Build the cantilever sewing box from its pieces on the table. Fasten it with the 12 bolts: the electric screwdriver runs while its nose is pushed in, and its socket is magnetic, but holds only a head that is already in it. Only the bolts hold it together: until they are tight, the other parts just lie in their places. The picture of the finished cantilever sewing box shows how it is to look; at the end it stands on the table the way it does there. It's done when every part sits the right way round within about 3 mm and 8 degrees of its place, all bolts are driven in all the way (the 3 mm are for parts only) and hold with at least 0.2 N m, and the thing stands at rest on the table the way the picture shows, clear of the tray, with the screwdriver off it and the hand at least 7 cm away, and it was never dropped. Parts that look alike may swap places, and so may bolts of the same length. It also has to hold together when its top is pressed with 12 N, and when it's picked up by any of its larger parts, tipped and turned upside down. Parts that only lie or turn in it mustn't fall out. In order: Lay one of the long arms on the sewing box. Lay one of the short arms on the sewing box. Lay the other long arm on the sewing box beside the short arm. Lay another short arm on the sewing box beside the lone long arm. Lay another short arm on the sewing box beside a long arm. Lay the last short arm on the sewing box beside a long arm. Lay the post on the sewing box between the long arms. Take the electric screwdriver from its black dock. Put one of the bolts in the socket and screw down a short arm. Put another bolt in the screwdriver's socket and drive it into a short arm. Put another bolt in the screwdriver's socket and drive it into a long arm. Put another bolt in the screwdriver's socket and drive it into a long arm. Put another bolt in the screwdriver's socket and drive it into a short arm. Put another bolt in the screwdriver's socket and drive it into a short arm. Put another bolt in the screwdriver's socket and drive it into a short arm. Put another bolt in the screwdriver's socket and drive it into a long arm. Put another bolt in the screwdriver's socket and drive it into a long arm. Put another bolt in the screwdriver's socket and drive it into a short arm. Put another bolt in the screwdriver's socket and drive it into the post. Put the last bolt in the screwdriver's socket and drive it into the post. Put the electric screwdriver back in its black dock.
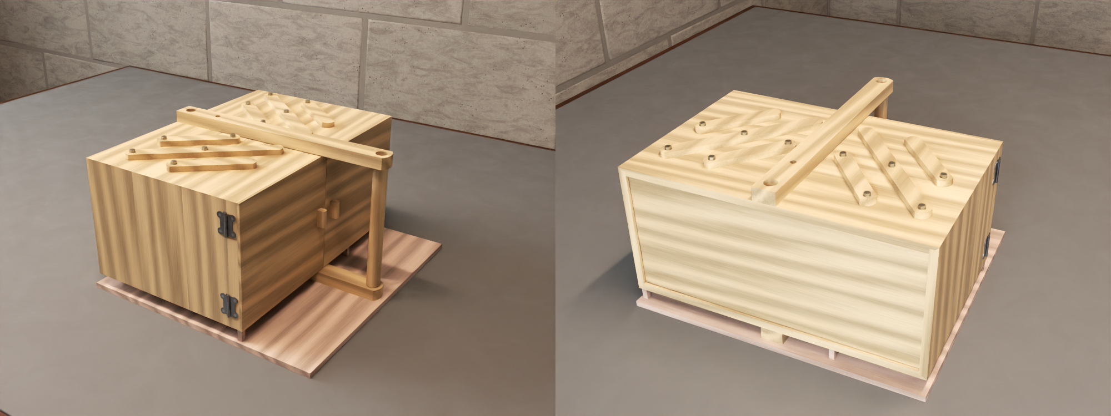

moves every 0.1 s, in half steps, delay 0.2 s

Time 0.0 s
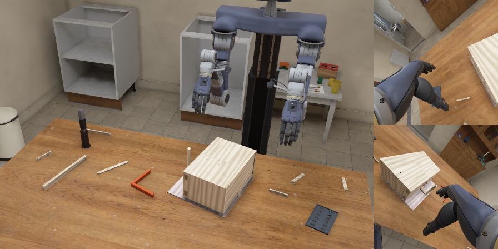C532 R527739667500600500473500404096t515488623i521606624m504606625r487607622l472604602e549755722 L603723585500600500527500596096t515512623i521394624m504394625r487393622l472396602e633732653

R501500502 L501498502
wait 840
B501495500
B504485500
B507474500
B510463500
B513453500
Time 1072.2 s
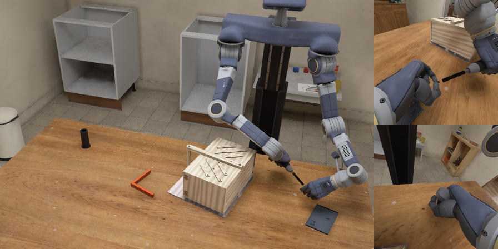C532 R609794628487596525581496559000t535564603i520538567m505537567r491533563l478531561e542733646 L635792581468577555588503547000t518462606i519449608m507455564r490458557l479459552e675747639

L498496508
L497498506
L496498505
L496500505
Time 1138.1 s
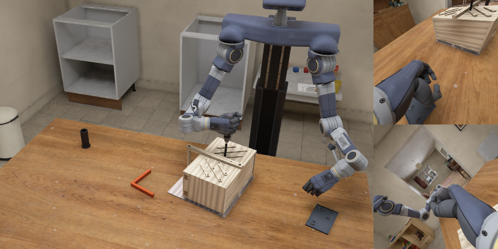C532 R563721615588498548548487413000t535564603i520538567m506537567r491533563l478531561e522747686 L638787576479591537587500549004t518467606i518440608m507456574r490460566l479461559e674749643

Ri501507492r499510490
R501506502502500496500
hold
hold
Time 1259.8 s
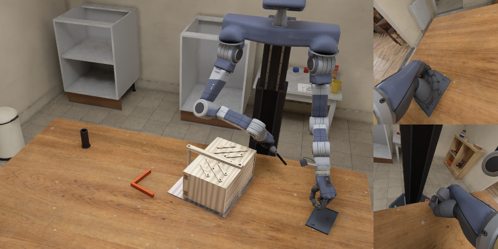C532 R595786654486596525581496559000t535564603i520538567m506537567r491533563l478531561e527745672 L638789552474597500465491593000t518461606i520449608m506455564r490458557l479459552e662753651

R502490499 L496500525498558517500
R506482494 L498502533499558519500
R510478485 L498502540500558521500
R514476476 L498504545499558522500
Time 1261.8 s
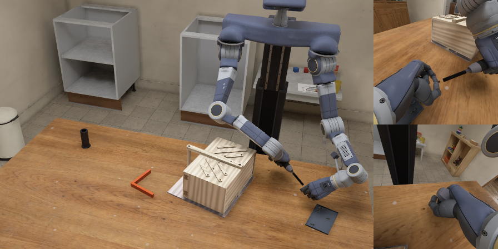C532 R609794628486596526581496559000t535564603i520538567m506537567r491533563l478531561e543735648 L636792581470578555587500549000t519461606i520449608m506455564r490458557l479459552e674747639

hold
hold
hold
hold
hold
Rm499507493
hold
hold
hold
hold
Rm500507493
hold
hold
hold
hold
Ri501506492
Rl499510486
hold
hold
hold
Rm500507493
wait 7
L499498503498500501500
L499496505495504507500
L496492509493508511500
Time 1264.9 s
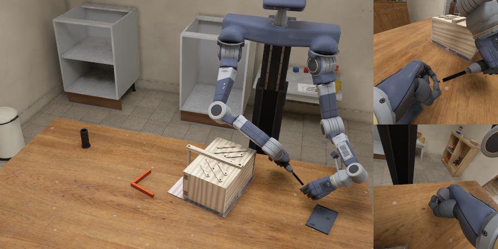C532 R609794628486596526581496559000t535564603i520538567m505537567r491533563l478531561e543735648 L635792581470578555587500549000t519461606i520449608m506455564r490458557l479459552e673747639

Ri501507492 L495494512492508509500
L495496512493506508500
Rl500510486 L498496508496504505500
L497496506
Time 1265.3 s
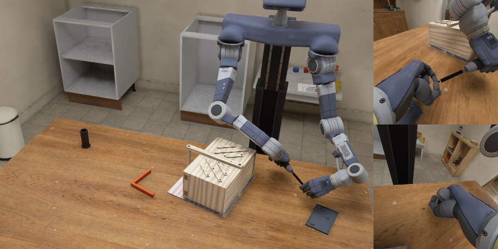C532 R609794628486596526581496559000t535564603i520538567m505537567r491533563l478531561e543735648 L635791582466578552589510544000t519461606i520449608m506455564r490458557l479459552e673748640

hold
L496500505
hold
L498502504
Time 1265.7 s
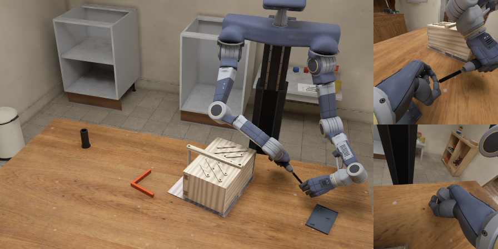C532 R609794628486596525581496559000t535564603i520538567m505537567r491533563l478531561e543735648 L634791583466579552590510543000t519461606i520449608m506455564r490458557l479459552e673748641

L498500504496498498500
L498498504492496493500
L499496505488494491500
L500494504488494491500
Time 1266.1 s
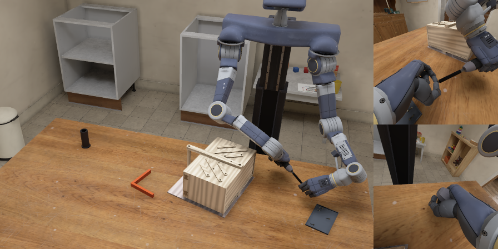C532 R609794628486596525581496559000t535564603i520538567m505537567r491533563l478531561e543735648 L634792583467580550589510544000t519461606i520449608m506455564r490458557l479459552e673749642

Ri500507492m501507492 L499496503488494491500
L499498503488494491500
L499498503488494491500
L499496503489494493500
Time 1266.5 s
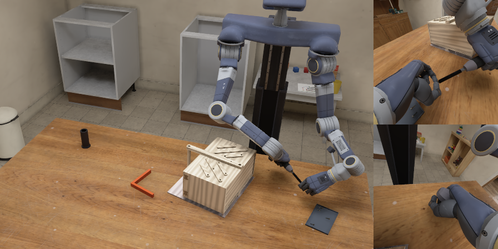C532 R609794628486596526581496559000t535564603i520538567m506537567r491533563l478531561e543735648 L634791583471587539588508547000t519462606i520449608m506455564r490458557l479459552e671752649

Rm500507493 L500496504490496499500
Rl499510486 L500496504495498503500
Rm499507493 L499498503501500497500
L498498501506502490500
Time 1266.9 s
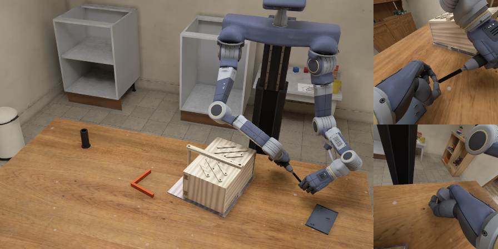C532 R609794628486596525581496559000t535564603i520538567m506537567r491533563l478531561e543735648 L635791583472590533586509550000t519461606i520449608m506455564r490458557l479459552e669753653

L498498501506504490500
L498498501503502494500
L500498500499500498500
Ri501507492 L503500498498500504500t500497498
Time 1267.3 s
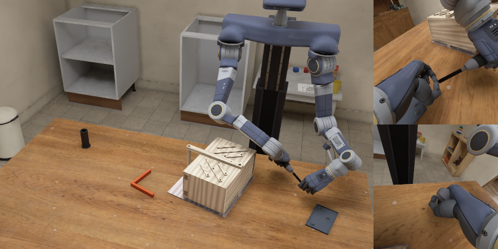C532 R609794628486596525581496559000t535564603i520538567m505537567r491533563l478531561e543735648 L635791583477590536587503549000t519461606i520449608m506455564r490458557l479459552e670752651

Rr498510490 L502500496497498506500
L502500496496498505500
L502498499
hold
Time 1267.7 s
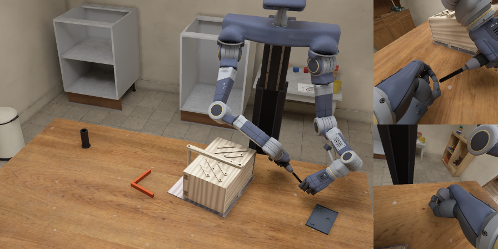C532 R609794628486596525581496559000t535564603i520538567m505537567r490533563l478531561e544735648 L635791582475590534587506549000t519462606i520449608m506455564r490458557l479459552e670752651

Rr499510490
Li500502499
hold
hold
